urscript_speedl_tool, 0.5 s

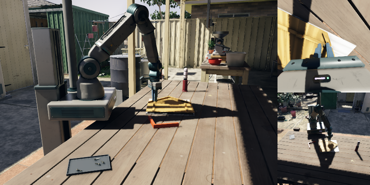R 102 407 1374, 0 100 0, -40 0 92, 16. Base. Camera 451, 0 25 97, 100 1 0

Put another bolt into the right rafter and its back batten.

speedl(in_tool([0.000, 0.000, 0.001, 0.00, 0.00, 0.00]), a=5)
rq_move(255)
set_base([0.000, 0.000, 0.000])
